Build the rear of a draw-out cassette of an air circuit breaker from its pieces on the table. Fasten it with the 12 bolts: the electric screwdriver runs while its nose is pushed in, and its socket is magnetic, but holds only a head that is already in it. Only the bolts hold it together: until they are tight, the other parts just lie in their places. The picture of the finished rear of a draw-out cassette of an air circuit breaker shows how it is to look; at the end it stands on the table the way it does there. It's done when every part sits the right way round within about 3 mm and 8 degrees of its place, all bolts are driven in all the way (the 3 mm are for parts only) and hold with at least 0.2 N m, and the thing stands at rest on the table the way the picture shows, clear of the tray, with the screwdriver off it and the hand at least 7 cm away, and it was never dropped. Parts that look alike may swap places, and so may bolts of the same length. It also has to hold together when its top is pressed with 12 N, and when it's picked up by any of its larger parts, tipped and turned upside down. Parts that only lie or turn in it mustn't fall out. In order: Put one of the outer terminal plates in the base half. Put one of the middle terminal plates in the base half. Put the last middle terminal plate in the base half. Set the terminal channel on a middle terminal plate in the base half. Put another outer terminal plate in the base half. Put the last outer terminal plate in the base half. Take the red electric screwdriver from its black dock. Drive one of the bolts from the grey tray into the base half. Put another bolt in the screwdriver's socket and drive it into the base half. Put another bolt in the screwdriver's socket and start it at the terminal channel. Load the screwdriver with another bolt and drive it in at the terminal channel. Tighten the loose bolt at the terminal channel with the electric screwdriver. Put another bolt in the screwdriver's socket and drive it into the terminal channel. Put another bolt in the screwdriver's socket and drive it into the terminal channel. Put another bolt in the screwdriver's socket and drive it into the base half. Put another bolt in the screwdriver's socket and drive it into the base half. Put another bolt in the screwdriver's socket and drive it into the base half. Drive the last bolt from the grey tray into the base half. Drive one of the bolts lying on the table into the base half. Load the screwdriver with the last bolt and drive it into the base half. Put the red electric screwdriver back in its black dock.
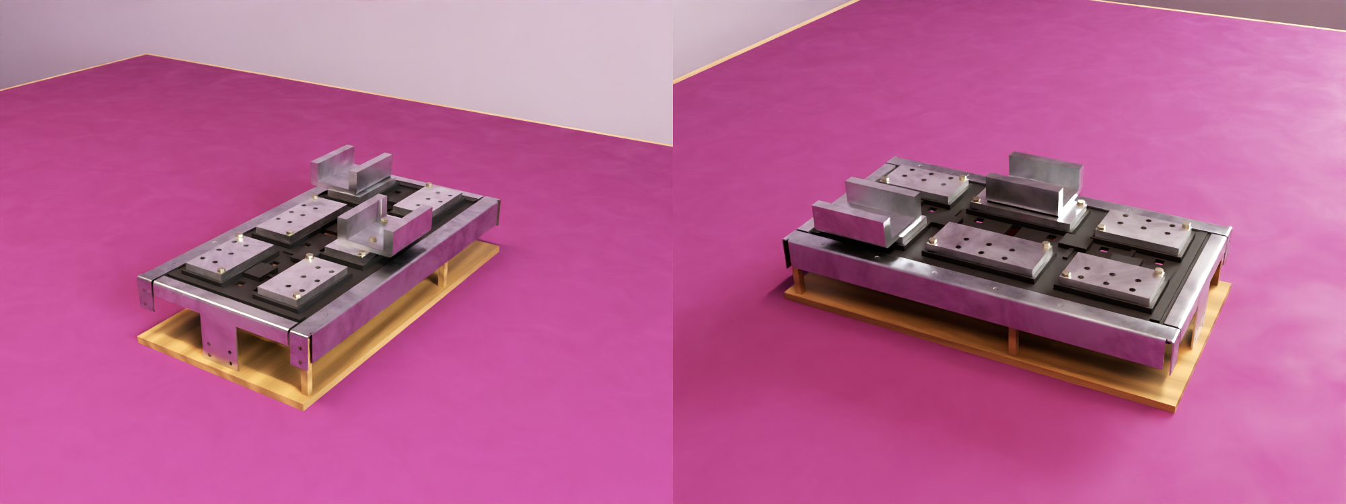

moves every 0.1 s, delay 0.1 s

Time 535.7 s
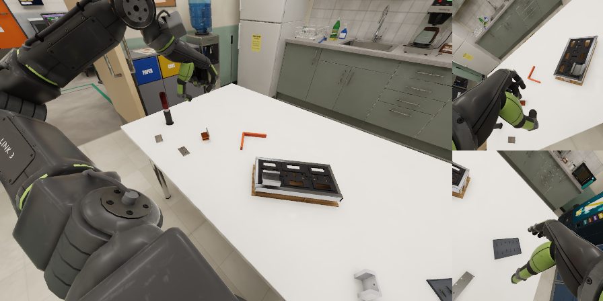C542 R636582251501600501558499582096t515488623i521606624m504606625r487607622l472604602e610558160 L478555362501600499427500432031t517485610i516423608m506456575r490460566l479461560e399540316 E545542

L480540525501502501500t500494500i501508497m500500497r500500497l500500498
L481540525501502500500t500489498i501512496l501500497
L481539524t500500499i499498501m500500501r499500500l501500500
L482539525500501500500t500504499l500500502
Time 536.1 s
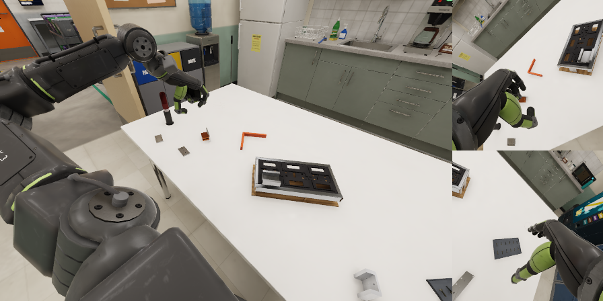C542 R636582251501600501558499582096t515488623i521606624m504606625r487607622l472604602e610558160 L470572373500600499425500434021t516479608i517430605m506456572r491460564l479461558e395540311 E545542

L482539526i499492502m500500502r500500502l500500502
L482541525501502500500r500500501
L482543523i500499500
L482544522500502501500
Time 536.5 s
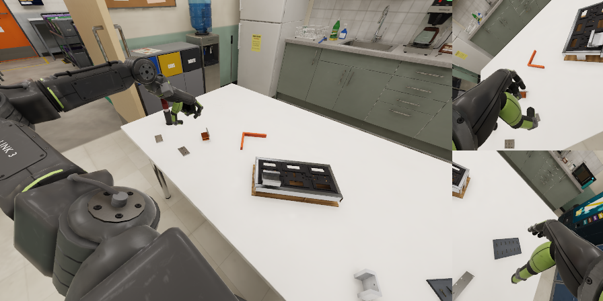C542 R636582251501600501558499582096t515488623i521606624m504606625r487607622l472604602e610558160 L462590384501600499423500436028t516483607i516424607m506456574r490460566l479461560e395542312 E545542

L482542522
L483542523501501500500
L484543524501501500500
L484542524500502500500
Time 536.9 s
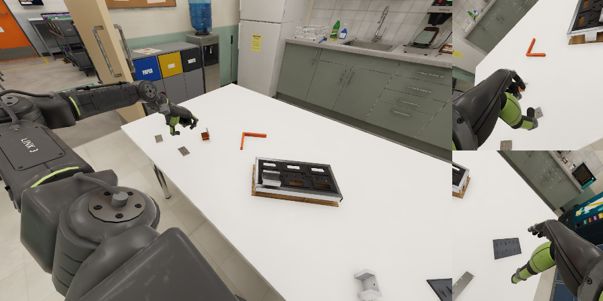C542 R636582251501600501558499582096t515488623i521606624m504606625r487607622l472604602e610558160 L454609394500600499422500438028t516483607i516423608m506456574r490460566l479461560e398547317 E545542

L484541523500502500500
L485541522501502500500
L486541520
L489535517501501501500
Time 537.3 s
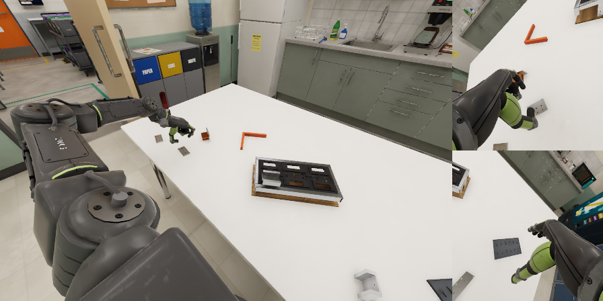C542 R636582251501600500558499582096t515488623i521606624m504606625r487607622l472604602e610558159 L448628405501600499420500440028t516483607i516423608m506456574r490460566l479461560e404555326 E545542

L491527512501501501500
L495516506
L497506502
L499500500
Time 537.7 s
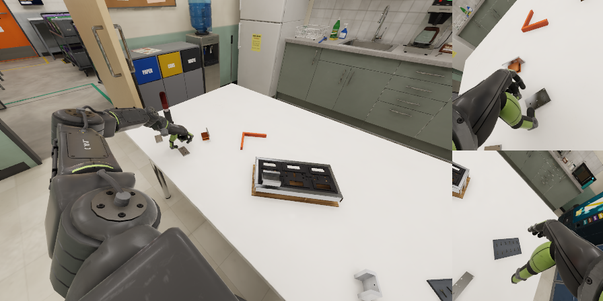C542 R636582251501600500558499582096t515488623i521606624m504606625r487607622l472604602e610558159 L444641410500600499419499441028t516483607i516423608m506456574r490460566l479461560e411561332 E545542

hold
hold
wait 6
L501500498
L501503496
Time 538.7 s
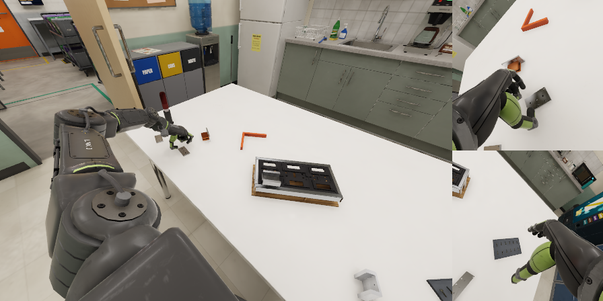C542 R636582251501600500558499582096t515488623i521606624m504606625r487607622l472604602e610558159 L443641411500600499419499441028t516483607i516423608m506456574r490460566l479461560e411561332 E545542

L502507494
L503510494
L503512494
L502511495
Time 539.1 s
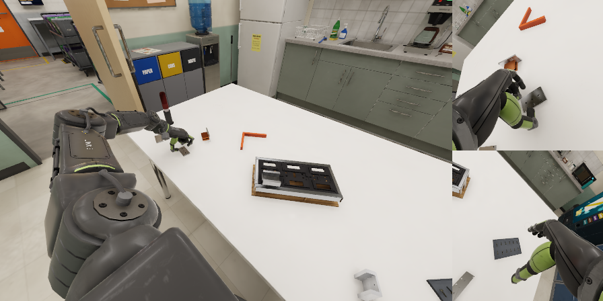C542 R636582251501600500558499582096t515488623i521606624m504606625r487607622l472604602e610558159 L444644409500600499419499441028t516483607i516423608m506456574r490460566l479461560e411562332 E545542

L501509496
L501506498
L500504499
L500501499
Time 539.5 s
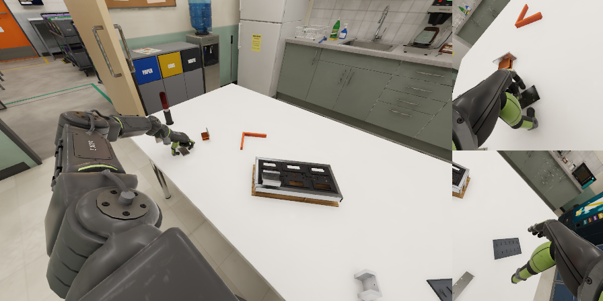C542 R636582251501600500558499582096t515488623i521606624m504606625r487607622l472604602e610558159 L445649408500600499419499441028t516483607i516423608m506456574r490460566l479461560e412563333 E545542

hold
L500500499500501500500
hold
hold
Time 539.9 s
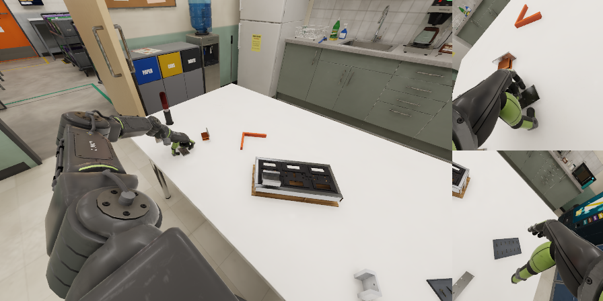C542 R636582251501600500558499582096t515488623i521606624m504606625r487607622l472604602e610558160 L445649408500600500419500441028t516483607i516423607m506456574r490460566l479461560e412563333 E545542

Lt500499500i500502501
Lt500496500i500503500
Lt500490498i501509497m500500497r500500497l500500498
Lt501485496i502515495l501500497
Lt501486496i502514495m500500497r500500497
Lt501491498i501509498m500500497r500500497l501499497
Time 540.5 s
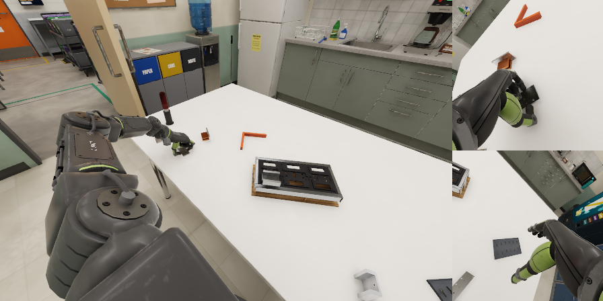C542 R636582251501600500558499582096t515488623i521606624m504606625r487607622l472604602e610558159 L445649408500600500419500441019t516476605i517429606m506456572r490460564l479461558e412563333 E545542

Lt501494499i501507499m500500497r500500497
Lt501489497i502511497m500500497l500500498
Lt501488496i502512496m500500497r500500497l500500498
Lt501485495i502514495m500500497l500500498
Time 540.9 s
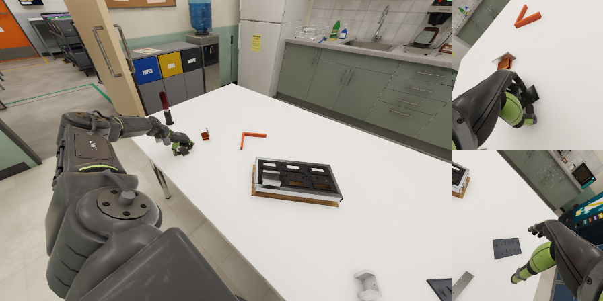C542 R636582251501600500558499582096t515488623i521606624m504606625r487607622l472604602e610558160 L445649408500600500419500441018t517476606i517429607m506456569r490460561l479460555e412563333 E545542

Lm500500497r500499497l500499498
Lm500500497l500499498
Lm500500497r500499498
Lm500499498r500499499
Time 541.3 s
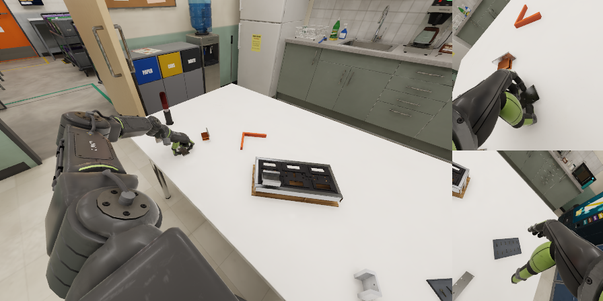C542 R636582251501600500558499582096t515488623i521606624m504606625r487607622l472604602e610558160 L445649408500600500419500441018t516476607i517429607m506456565r490459558l478460553e412563333 E545542

Ll500499499
Lr500499499
Lr499499499
Lr499499499
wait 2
L500498499r500499500
L500496499
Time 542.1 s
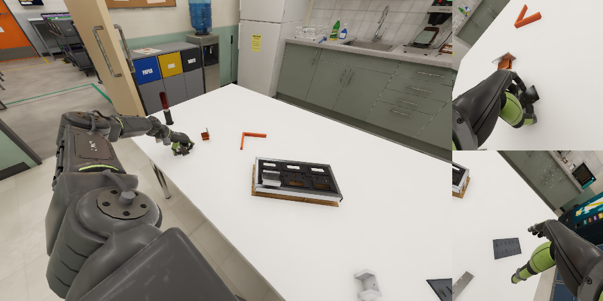C542 R636582251501600500558499582096t515488623i521606624m504606625r487607622l472604602e610558160 L445649408500600500419500441018t516476607i517429607m506455563r490458556l478458551e412563333 E545542

L504490497500499500500i503515494
L511482493501498500500
L522477488501496500500
L532475483500493500500i502514494
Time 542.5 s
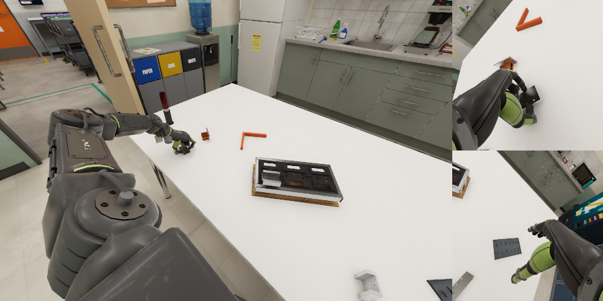C542 R636582251501600500558499582096t515488623i521606624m504606625r487607622l472604602e610558159 L448644406500600500420500440018t516476607i518430607m506455563r490457556l478458551e410561331 E545542

L539477478499492500500
L543479476500491500500
L546482475500491500500
L547484476500491499500
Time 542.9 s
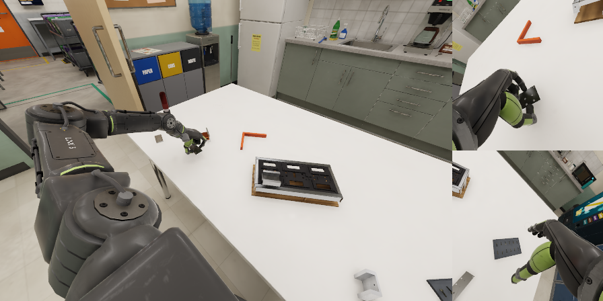C542 R636582251501600500558499582096t515488623i521606624m504606625r487607622l472604602e610558160 L465635397499600500428499431018t516476607i518430607m506455563r490457556l478458551e406555327 E545542

L546486477500491499500
L547486477500491500500
L547487477500491500500
L545488477500492500500
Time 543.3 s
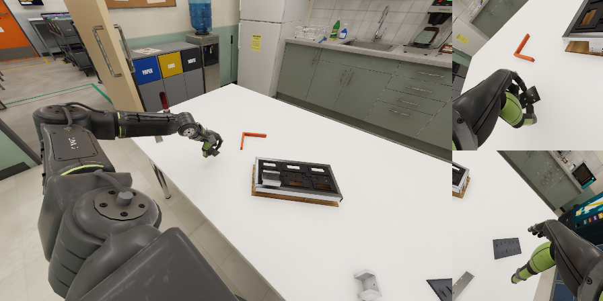C542 R636582251501600500558499582096t515488623i521606624m504606625r487607622l472604602e610558160 L485630387500600500437500422018t516476607i518430607m506455563r490457556l478458551e408557329 E545542

L545488476500492500500
L546489475500492500500
L546489475500492500500e532516520
L546489475500493500500t502485494
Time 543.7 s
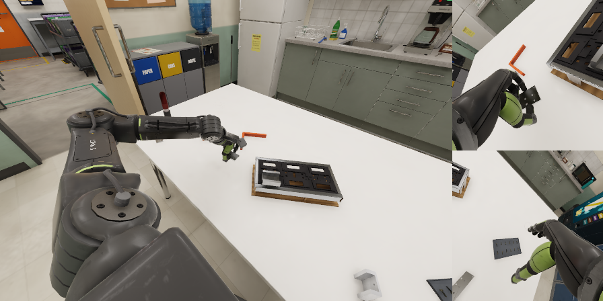C542 R636582251501600500558499582096t515488623i521606624m504606625r487607622l472604602e610558160 L505626376500600500447500415018t516476607i518430607m506455563r490457556l478458551e416564336 E545542

L547490475500493500500
L547493474500492500500
L547492474500492500500
L546491475500492500500e555512512
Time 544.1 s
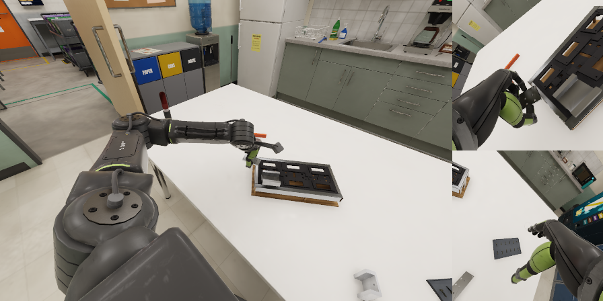C542 R636582251501600500558499582096t515488623i521606624m504606625r487607622l472604602e610558160 L525622365500600500457500410018t517476607i518430607m506455563r490457556l478458551e434571344 E545542

L545491476500492500500
L546492476500491500500
L546494476500491500500
L546495476500491500500e561505495
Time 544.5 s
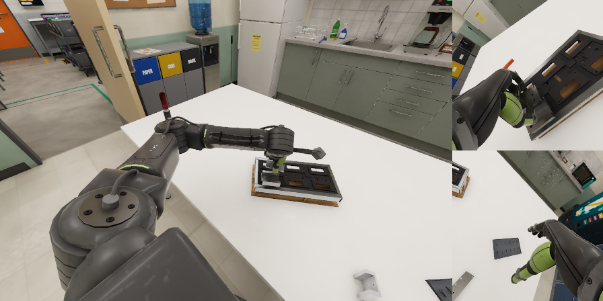C542 R636583251501600500558499582096t515488623i521606624m504606625r487607622l472604602e610558159 L545619355500600499469499405018t517476607i518430607m506455563r490457556l478458551e459577347 E545542

L543496477500491500500
L537496479501492500500
L526497485501494500500
L515499491
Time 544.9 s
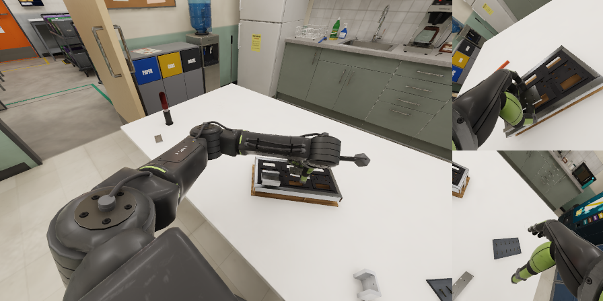C542 R636582251500600501558499582096t515488623i521606624m504606625r487607622l472604602e609558159 L563618346500600500482500402018t517476607i518430607m506455563r490457556l478458551e483579344 E545542

L506499496500499499500
L501499498
hold
hold
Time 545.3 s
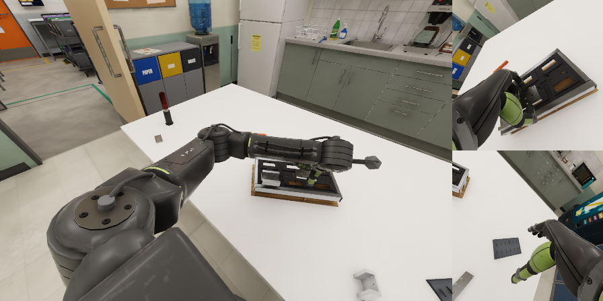C542 R635582251501600501558499582096t515488623i521606624m504606625r487607622l472604602e610558159 L566618344500600500484500401018t517476607i518430607m506455563r490457556l478458551e488579342 E545542

hold
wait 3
B505495500
B516485500
B528475500
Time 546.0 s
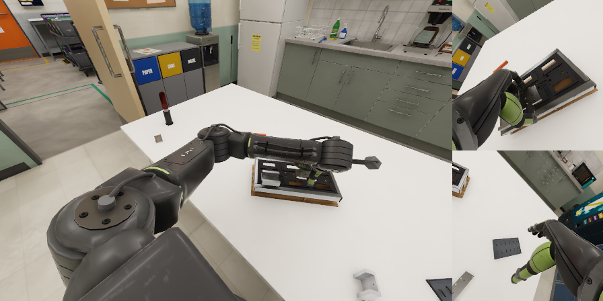C542 R636582251501600501558499582096t515488623i521606624m504606625r487607622l472604602e611558159 L566618344501600500483500401018t517476607i518430607m506455563r490457556l478458551e489579342 E545542

B534470500
B533471500
B525478500
B513489500
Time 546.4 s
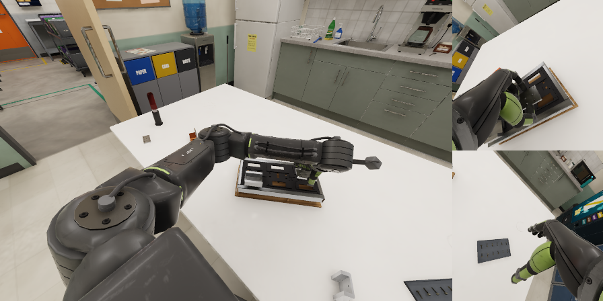C542 R636583251500600500558500581096t515488623i521606624m504606625r487607622l472604602e608558160 L566618344500600500483500401018t517476607i518430607m506455563r490457556l478458551e487579342 E545542

hold
hold
hold
hold
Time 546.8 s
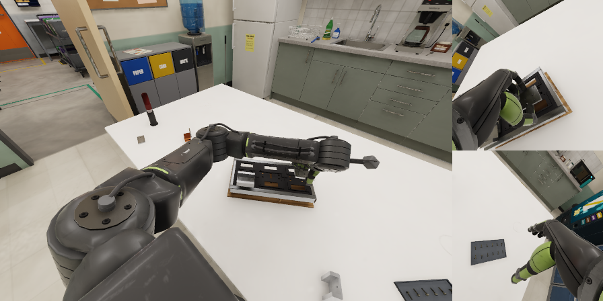C542 R634582251501600501558499582096t515488623i521606624m504606625r487607622l472604602e610558159 L565617344501600500484500401018t517476607i518430607m506455563r490457556l478458551e487579342 E545542

hold
hold
hold
hold
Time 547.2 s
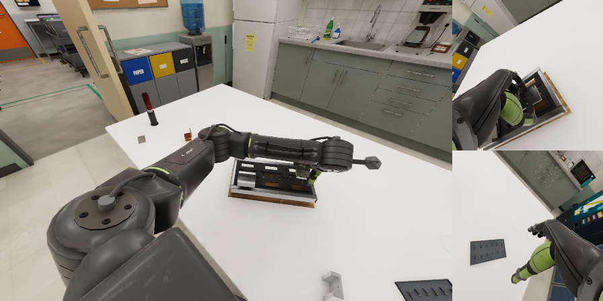C542 R636583251500600500558500581096t515488623i521606624m504606625r487607622l472604602e609558160 L566618344500600500483500401018t517476607i518430607m506455563r490457556l478458551e488579342 E545542

hold
hold
hold
hold
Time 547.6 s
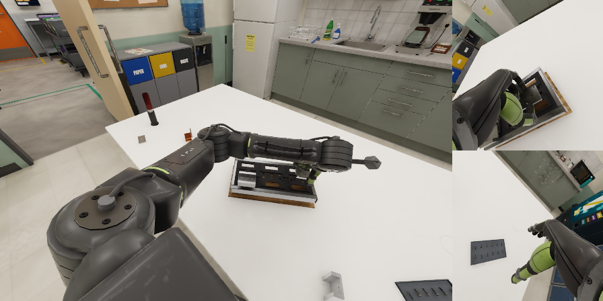C542 R636582251501600501558499582096t515488623i521606624m504606625r487607622l472604602e610558159 L566618344500600500483500401018t517476607i518430607m506455563r490457556l478458551e488579342 E545542

Lt501485494
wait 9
L499498500
hold
L498499500
L498503500
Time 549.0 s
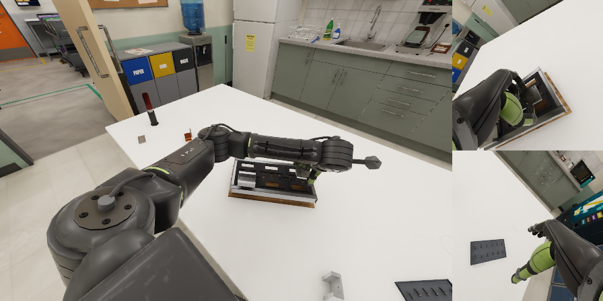C542 R636582251500600501558499582096t515488623i521606624m504606625r487607622l472604602e609558159 L566618344500600500483500401018t517476607i518430607m506455563r490457556l478458551e488579342 E545542

L498511499
L498518499
L498522500
L498521501
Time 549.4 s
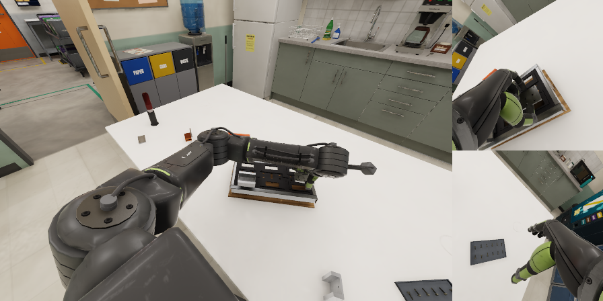C542 R636582251500600501558499582096t515488623i521606624m504606625r487607622l472604602e610558159 L566624344500600500483500401018t517476607i518430607m506455563r490457556l478458551e488582341 E545542

L498515501
L498508500
L499503500
hold
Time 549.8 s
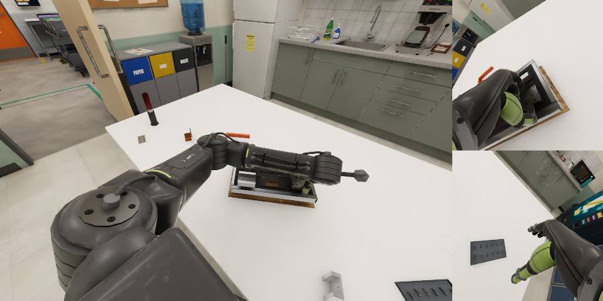C542 R636582251500600501558499582096t515488623i521606624m504606625r487607622l472604602e610558159 L565630344500600500483500401018t517476607i518430607m506455563r490457556l478458551e487585340 E545542

L499499500
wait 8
Lt500485494
hold
hold
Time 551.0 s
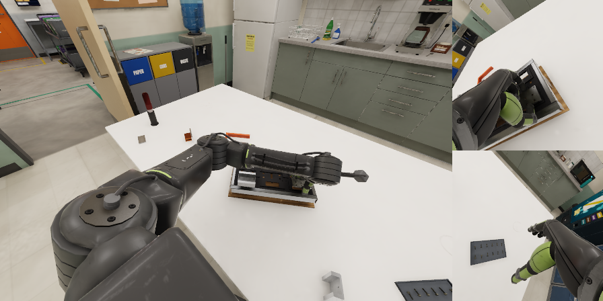C542 R636582251500600501558499582096t515488623i521606624m504606625r487607622l472604602e610558159 L565630344500600500483500401018t517476607i518430607m506455563r490457556l478458551e487585340 E545542

hold
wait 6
Lt502485494
hold
L498500500499500499500
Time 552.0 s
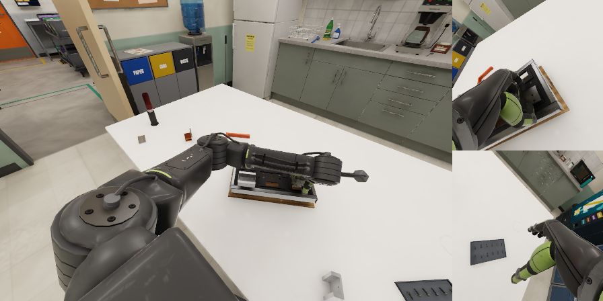C542 R636582251500600501558499582096t515488623i521606624m504606625r487607622l472604602e610558159 L565630344500600500483500401018t516476607i518430607m506455563r490457556l478458551e487585340 E545542

L497502501499500496500
L496503501499500494500
L497503500498500493500
L497502501498500495500
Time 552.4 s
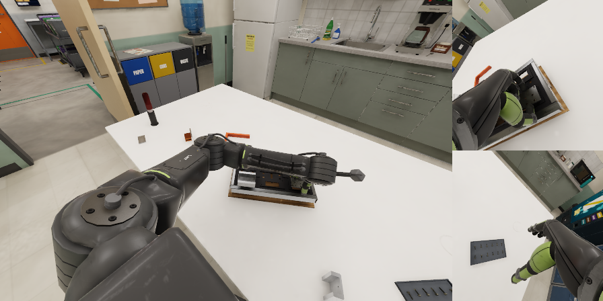C542 R636582251500600501558499582096t515488623i521606624m504606625r487607622l472604602e609558159 L565631344504600499483500401018t517476607i518430607m506455563r490457556l478458551e484586341 E545542

L498500500499500497500
L499499500
hold
hold
